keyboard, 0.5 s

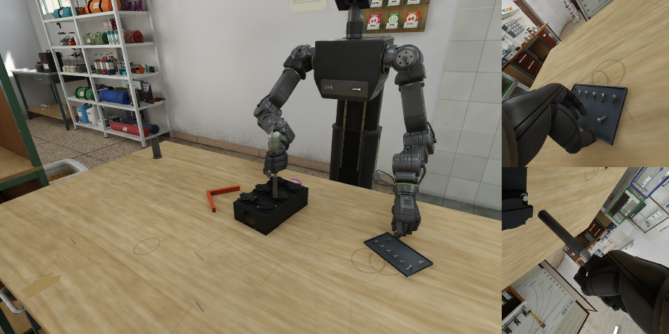R 14 358 757, -77 9 -63, 64 16 -75, 0, tips 31 55 86, 16 29 61, 4 26 63, -7 23 60, -18 23 59. L 387 549 688, -7 100 2, 22 0 98, 4, tips 15 -27 90, 15 -52 92, 5 -37 62, -8 -34 55, -18 -33 50. Base. Camera 577, -2 42 91, 100 5 0

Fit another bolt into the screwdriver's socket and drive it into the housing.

R> little 0 0 -1 L> a6 f7 w2 q2 x1
